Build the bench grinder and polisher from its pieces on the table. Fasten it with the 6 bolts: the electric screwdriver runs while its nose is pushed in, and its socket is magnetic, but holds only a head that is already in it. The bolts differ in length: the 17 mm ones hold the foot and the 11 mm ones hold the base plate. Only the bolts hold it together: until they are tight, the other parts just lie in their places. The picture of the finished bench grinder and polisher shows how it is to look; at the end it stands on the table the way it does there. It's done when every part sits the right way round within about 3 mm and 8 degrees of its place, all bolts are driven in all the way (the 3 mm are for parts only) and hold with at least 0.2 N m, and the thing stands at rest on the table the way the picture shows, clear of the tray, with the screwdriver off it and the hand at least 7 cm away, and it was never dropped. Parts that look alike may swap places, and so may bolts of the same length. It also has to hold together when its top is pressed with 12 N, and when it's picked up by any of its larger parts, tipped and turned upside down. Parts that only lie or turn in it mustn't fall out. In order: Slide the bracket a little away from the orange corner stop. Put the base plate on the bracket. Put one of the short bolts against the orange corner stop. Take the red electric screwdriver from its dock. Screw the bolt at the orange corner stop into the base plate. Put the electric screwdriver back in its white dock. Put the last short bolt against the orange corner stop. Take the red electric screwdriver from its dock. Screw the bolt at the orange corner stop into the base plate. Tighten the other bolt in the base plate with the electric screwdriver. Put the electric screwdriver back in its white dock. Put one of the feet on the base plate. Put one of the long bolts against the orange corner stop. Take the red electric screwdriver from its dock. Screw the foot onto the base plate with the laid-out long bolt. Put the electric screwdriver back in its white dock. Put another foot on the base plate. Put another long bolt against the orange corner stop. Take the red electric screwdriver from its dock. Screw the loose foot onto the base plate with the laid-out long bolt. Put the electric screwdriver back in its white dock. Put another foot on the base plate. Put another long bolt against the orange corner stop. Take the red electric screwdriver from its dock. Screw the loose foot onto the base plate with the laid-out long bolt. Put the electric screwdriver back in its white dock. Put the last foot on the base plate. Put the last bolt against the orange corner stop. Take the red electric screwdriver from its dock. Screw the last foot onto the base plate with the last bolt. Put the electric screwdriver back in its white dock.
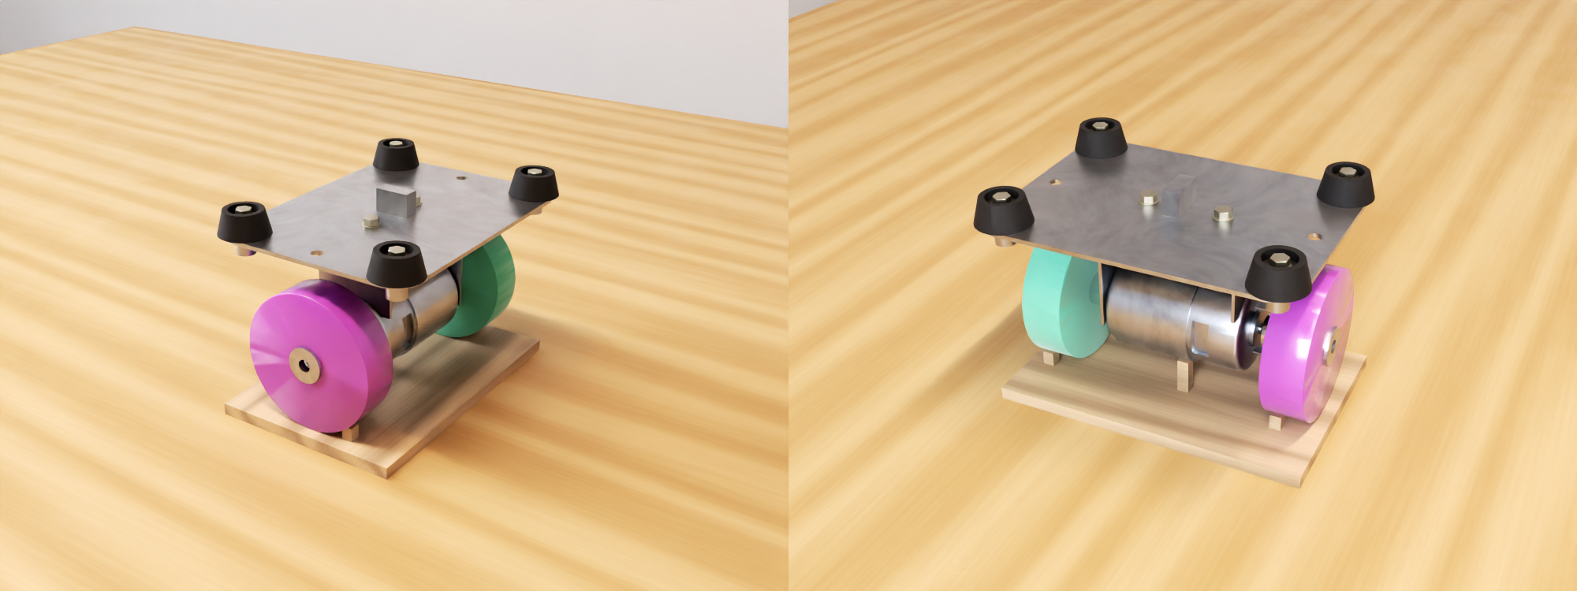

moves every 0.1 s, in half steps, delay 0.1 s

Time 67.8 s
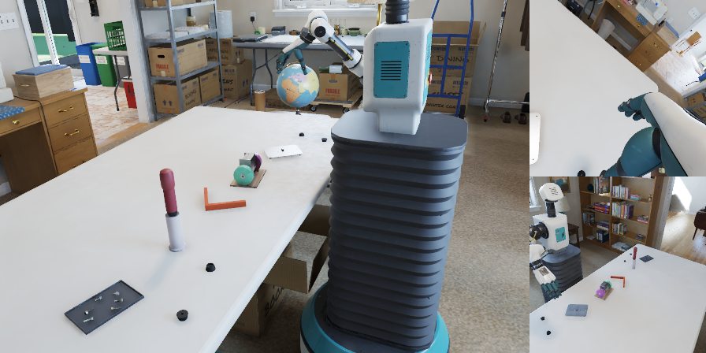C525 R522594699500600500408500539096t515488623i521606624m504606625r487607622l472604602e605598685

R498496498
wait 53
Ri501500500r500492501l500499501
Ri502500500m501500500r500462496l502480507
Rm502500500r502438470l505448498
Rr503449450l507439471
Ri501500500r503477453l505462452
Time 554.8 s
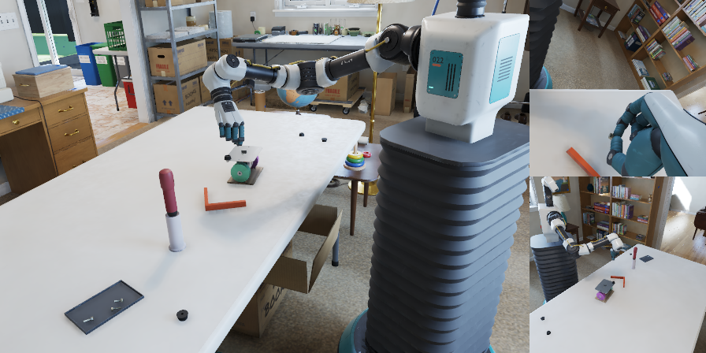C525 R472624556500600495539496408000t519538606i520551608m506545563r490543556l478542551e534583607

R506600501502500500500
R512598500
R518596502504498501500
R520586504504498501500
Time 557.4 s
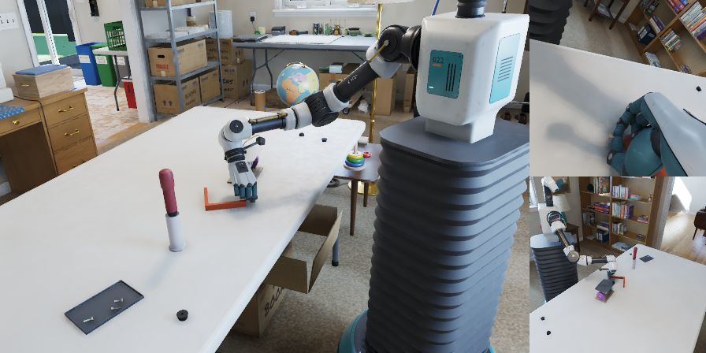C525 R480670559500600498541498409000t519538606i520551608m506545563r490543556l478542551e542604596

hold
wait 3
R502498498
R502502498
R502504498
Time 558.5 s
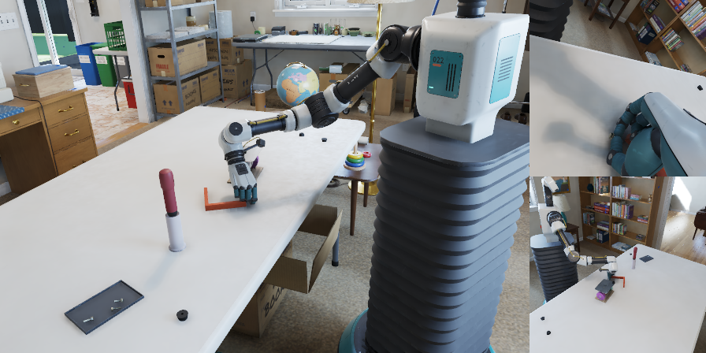C525 R480671559500600498541498409000t519538606i520551608m506545563r490543556l478542551e542604595

hold
hold
hold
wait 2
Rt501504498i500497498
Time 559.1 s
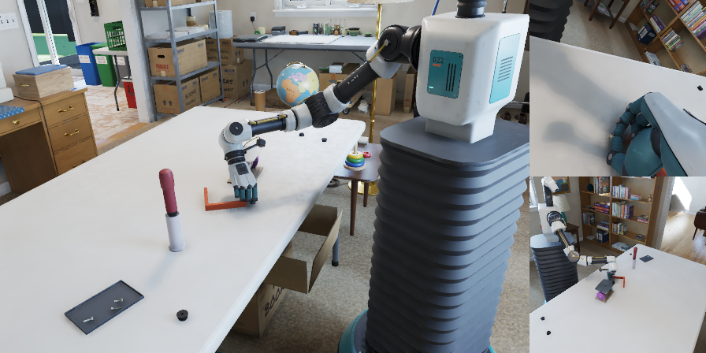C525 R480671559500600498541499409000t519538606i520551608m506545563r490543556l478542551e542604596

Rt500501499i500499499
Rt500499500i500501500
Rt500496500i500504500
hold
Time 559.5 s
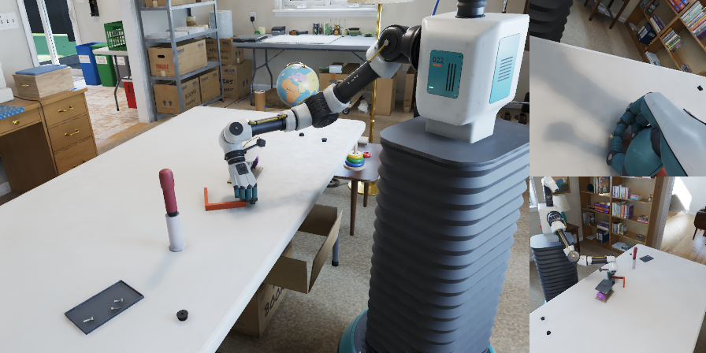C525 R480671559500600498541499409000t519537606i520553608m506545563r490543556l478542551e542604596

Rt500499500i500505500m500499504r500499502l500499501
Rt499498500i499506500m500498507r500500504l501498505
Rm500498507r500499504l500499504
Rm500500506r500497504l500499503
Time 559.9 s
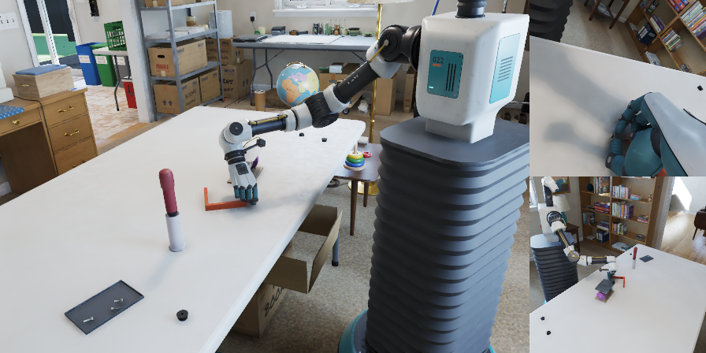C525 R480671559500600498541499409003t518534606i519560608m506543569r490542560l478540555e542604596

Rm500500504r500497504l500500502
Rr500499505
Rm500500502l501500502
hold
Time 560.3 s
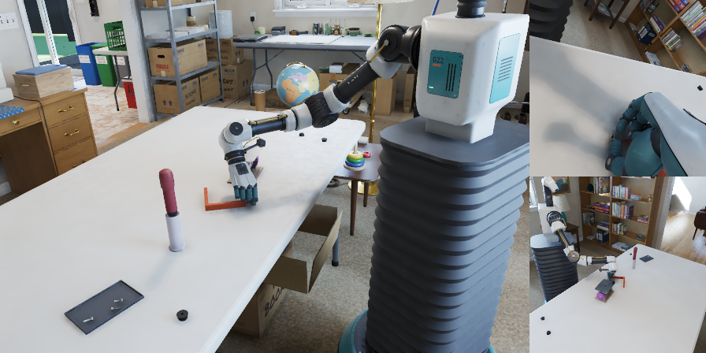C525 R480671559500600498541499409004t518533606i518561608m506543574r490540566l478540557e542604596

Rl500500502
hold
Rl500500501
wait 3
R502494500
R502490498
R500480498
R498468498
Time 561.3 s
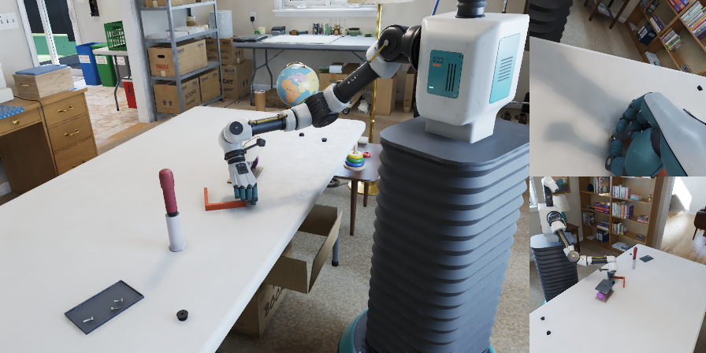C525 R480670559500600498541498409004t518533606i518561608m506543574r490540566l478540559e542604596

R494456499
R493450496
R493454496
R495464497
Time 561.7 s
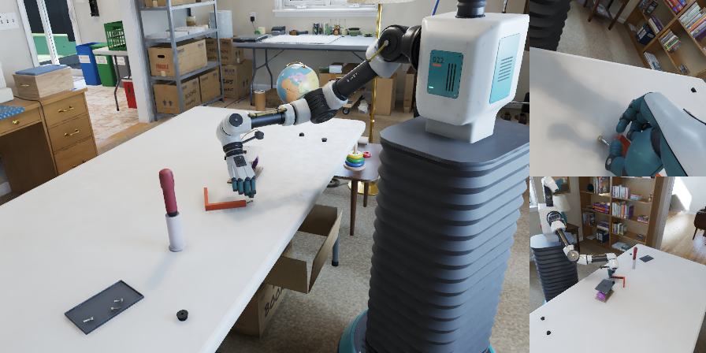C525 R478661558500600498541499409004t518533606i518561608m506543574r490540566l478540559e541600599

R498480498
hold
R502496498
hold
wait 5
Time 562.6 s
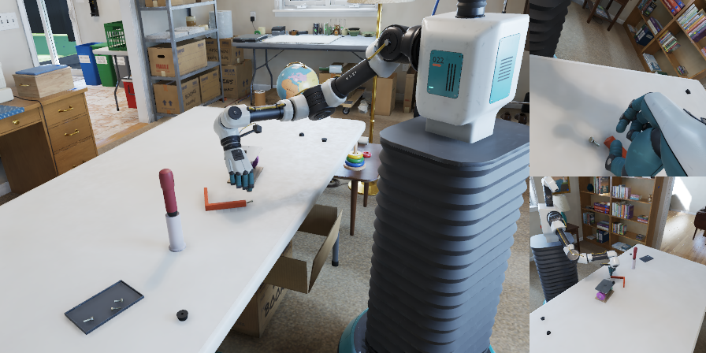C525 R477658558500600498541498409004t518533606i518561608m506543574r490540566l478540559e540599600

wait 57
Rt500496505i499505507m499500505
Rt500486515i499520516m499504523
Rt501471518i502535516m498527543
Rt499463511i503533508m500550542
Rt498474503i506522499m501556524
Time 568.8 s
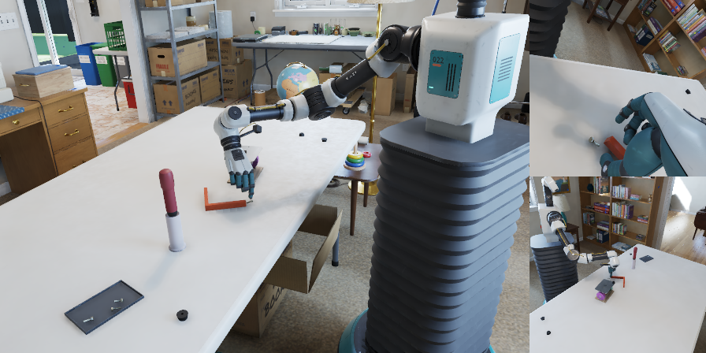C525 R477658558500600498541499409064t518504625i519597627m504569619r490540566l478540559e540599600

Rt497485498m502531506
Rt498494498m501516500
Rt499496499
hold
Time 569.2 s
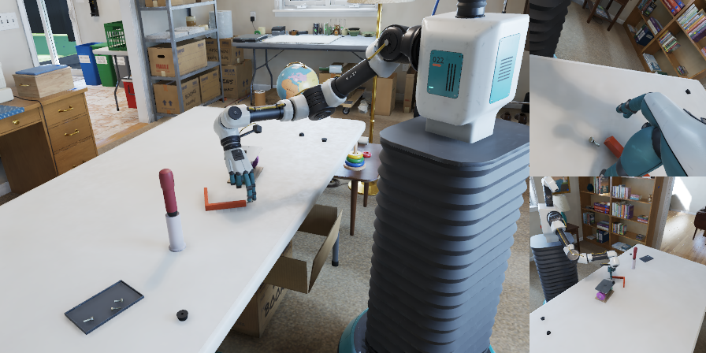C525 R477658558500600498541498409096t515488623i523602625m506605626r490540566l478540559e540599600

hold
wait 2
R500494498t500505502i501500500m500499500
R495488497502504500500t500510503i500498501m500496500r500500499l501500499
R481480492504508503500t500517504i500494502m500492501r500500497l501500498
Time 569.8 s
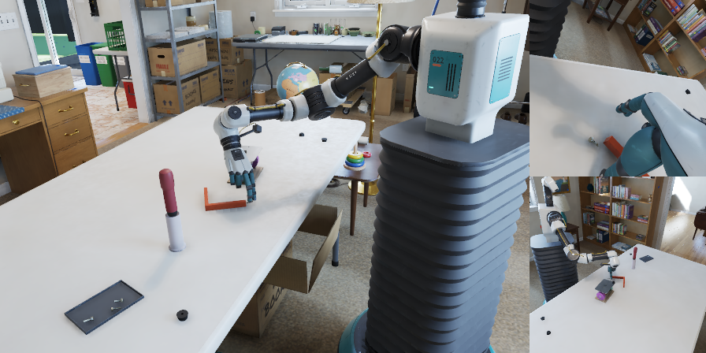C525 R477657558500600499540499408095t515492624i524601626m506604626r490540566l478540559e540599599

R466468487507514506500t501527503i499488502m500486500l501500497
R453458482509522508500t501531501i499485502m500484500r500500497
R438448475510530510500t501524499i500489501m500488500r500500497l500500498
R430440472510536510500t501516496i500493498m500492499r500500497l500500498
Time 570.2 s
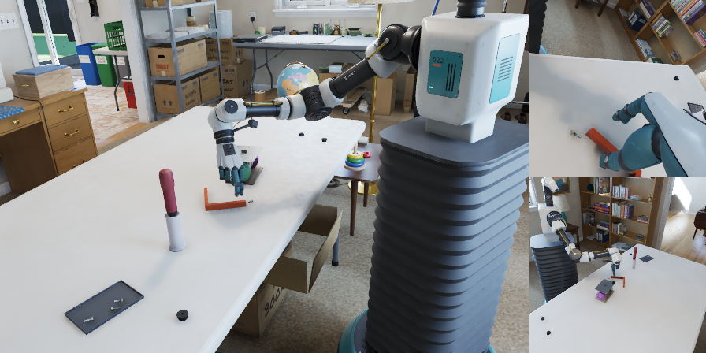C525 R466650555495600505525506403044t516526627i522581629m506587626r490540562l479540556e536598595

R427436467508538510500t499487497i501497496m500494499r500500502l500500502
R430434465506540509500t499477498i501504496m500502499
R433432460504544509500i501509498r500500503
R435430456500546508500r500500502l500500502
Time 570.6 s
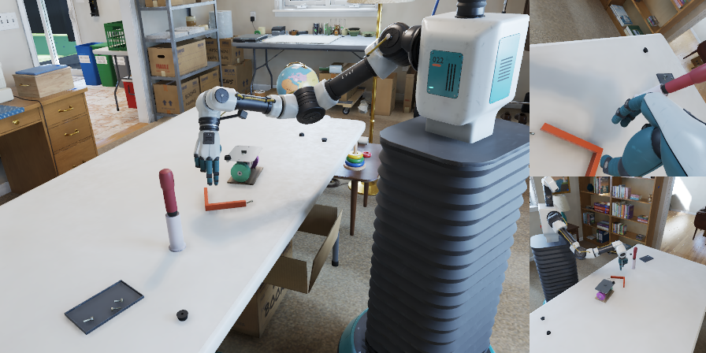C525 R451637548492599511496511401059t515510624i523583626m506586625r490540564l479540557e529597584

R441430451498546508500m500501500r500500502
R446428446496546507500
R453428439493546505500l500500501
R461428433491544502500
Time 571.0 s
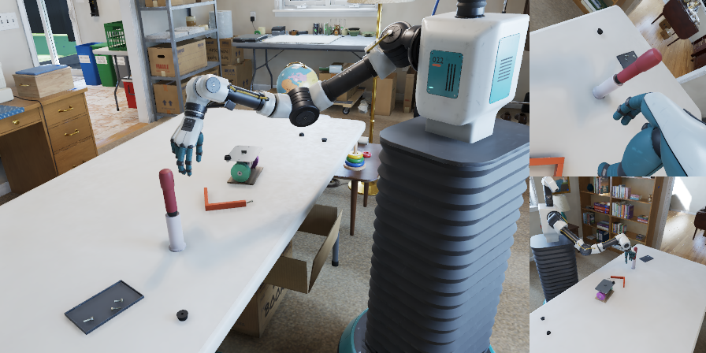C525 R439622537492599511462507408064t515507624i524586625m506587625r490540566l478540559e524594570

R468432426489542502500
R475438421487540502500
R482440417486538499500
R491446414486534497500
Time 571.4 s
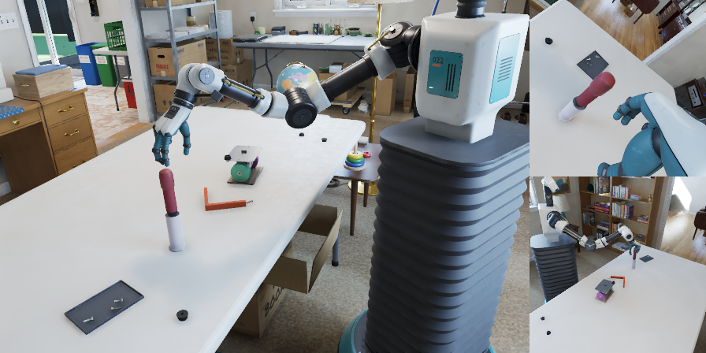C525 R432610520495600504437500422064t515507624i524586625m506587625r490540566l478539559e521589555

R498450410486532497500
R503462417488526498500
R506474430490520498500
R508494451492514498500
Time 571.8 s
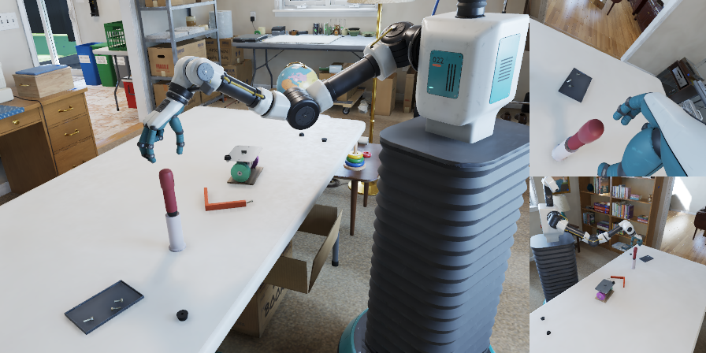C525 R432602503498600496423495437064t515507624i524586625m506587625r490540566l478539559e521586541

R507512467494508499500
R506532483496504499500
R506548493
R504560499
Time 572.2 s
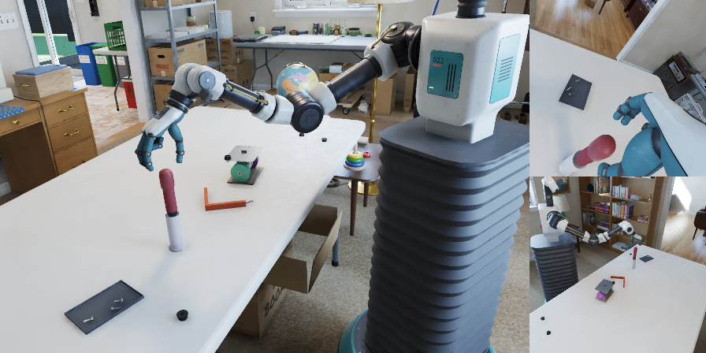C525 R433608498498600492420494440064t515507624i524586625m506587625r490540566l478539559e523589539

R504562501
R504556499
R504550499
R504538501
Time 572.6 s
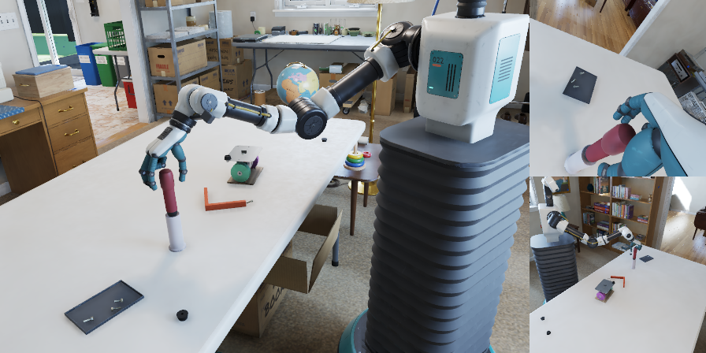C525 R433621498498600492420494440064t515507624i524586625m506587625r490540566l478539559e526593540

R504524501
R502510500
hold
R502498500
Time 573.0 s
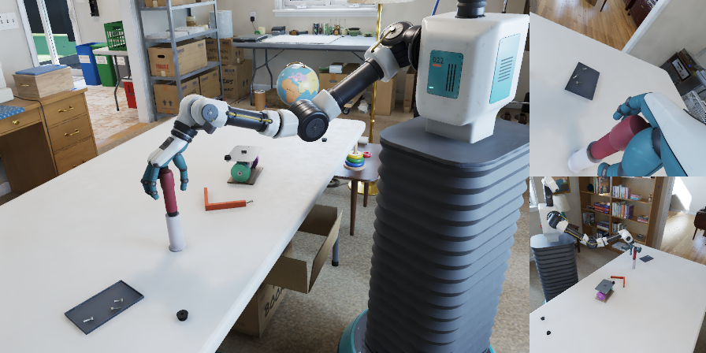C525 R433625498498600492420494440064t515507624i524586625m506587625r490540566l478539559e527595540

hold
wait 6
R508498502502502502500
R510502502
R510504502
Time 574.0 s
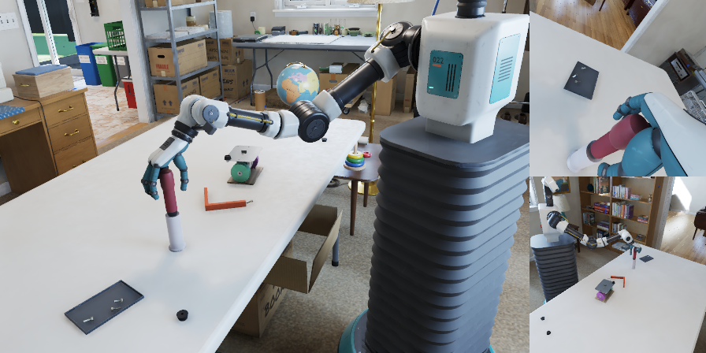C525 R433626498497600493420494440064t515507624i524586625m506587625r490540566l478539559e528596541

R504502499500500502500
R504504499
R504504499
R504504501
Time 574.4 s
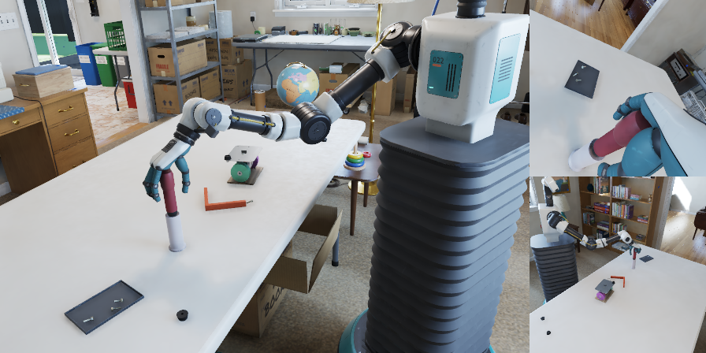C525 R434628498497600493420493441064t515507624i524586625m506587625r490540566l478539559e528597541

R502504500
R504504501
R504502499
R504502499
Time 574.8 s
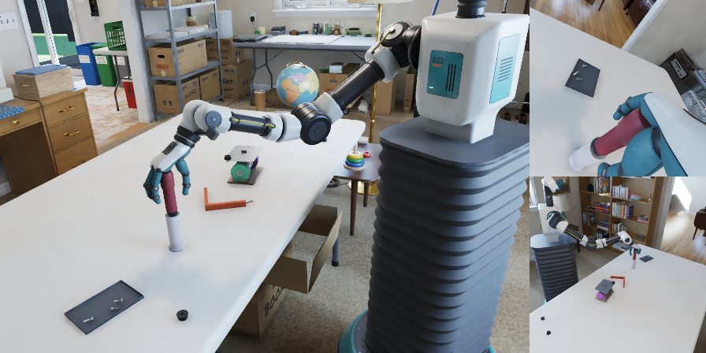C525 R434629498496600493420493441064t515507624i524586625m506587625r490540566l478539559e528597541

R502504500
R502506500
R504496501
hold
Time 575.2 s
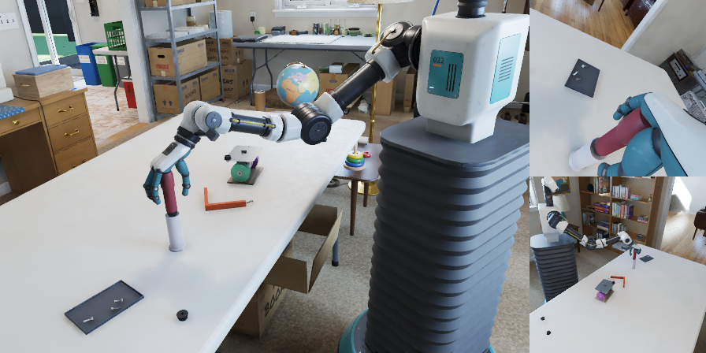C525 R433629498496600493420493440064t515507624i524586625m506587625r490540566l478539559e528597541

hold
hold
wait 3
Rt500511500i500491500m500491500
Rt500514500i500488500m500488500
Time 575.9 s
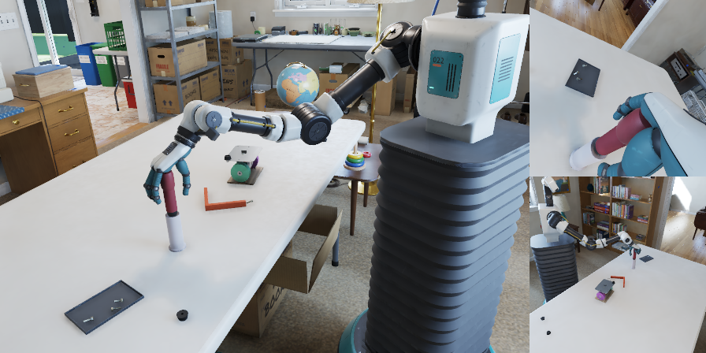C525 R434629498497600493420493441064t515508624i524586625m506586625r490540566l478539559e528597541

Rt500512500i500488500m500488500
Rt500502500i500499500m500499500
Rt500509499i500496499m500497499r500501498l501500498
Rt501516497i499493499m500494498r500500497
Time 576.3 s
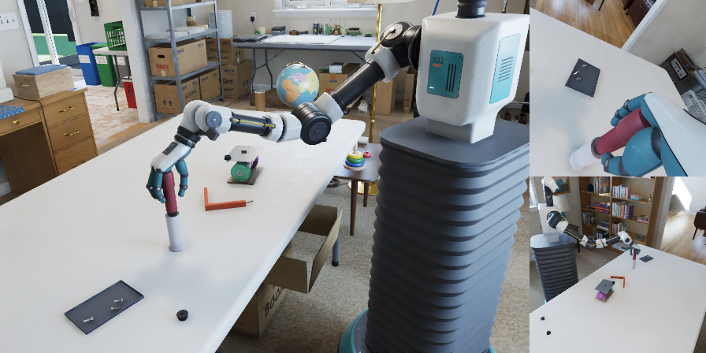C525 R434629499497600493420493441041t515520624i524575625m506575625r490540566l478539559e528597541

Rt501520495i499489498m500490497r500500497l501500497
Rt501515496i499491498m500491498r500500497
Rt499491502i501503501m500501502r500500502l500500502
Rt499489502r500501503l500499502
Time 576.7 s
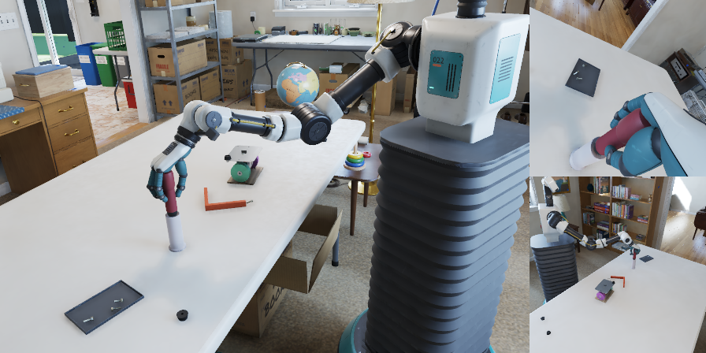C525 R434629499497600493420493441024t516530623i523569624m506570624r490540562l479540556e528597541

Rt500499501i500500501m500500501r500500503l500500502
Rt501513497i499494499m500495498r500500499l500500499
Rt502522494i499490497m500491496r500500497l500500497
Rt501518495l501500497
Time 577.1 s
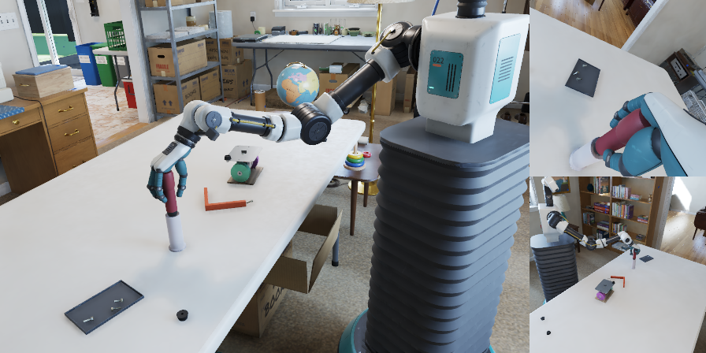C525 R434629498497600493420493441025t516529623i523568625m506570625r490540564l479539558e528597541

Rt501517495i499491498m500490497r500500497l501501498
Rr500500497l501501498
Rl500500498
Rr500500497l500500498
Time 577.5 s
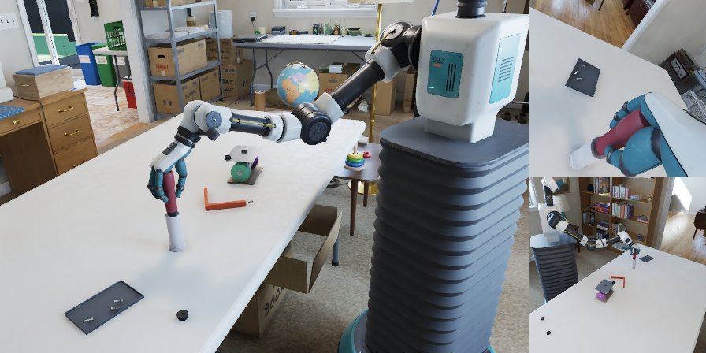C525 R434629499497600493420493441023t516530623i524567625m506569625r491540560l479540554e528597541

R502494500l500500498
Rr499501498l500501498
R502494498r499501498
Rl500501499
Rr500501499l500501499
hold
Rr500502499
hold
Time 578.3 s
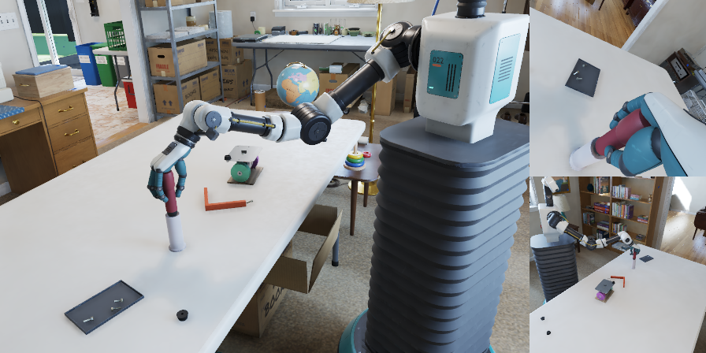C525 R433629498497600493420493441023t516530623i524567625m506569625r490543556l478542551e528597541

hold
hold
hold
hold
hold
hold
hold
hold
hold
hold
hold
Rt502518494
hold
hold
hold
hold
hold
hold
hold
hold
hold
hold
hold
hold
Ri499492498
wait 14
Rt501518494
hold
hold
hold
hold
hold
hold
hold
R502492500
R502486500
R502474498
R502458498
R504444501
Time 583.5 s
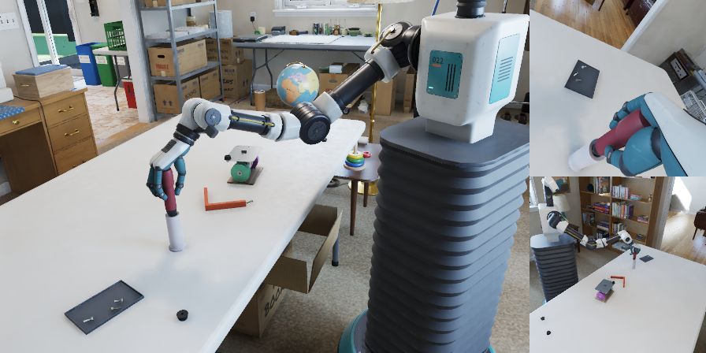C525 R433625498497600493420493441023t515530623i524567625m506569625r490543556l478542551e528596541

R504428501t502518494
R504418499
R502412498
R502414500
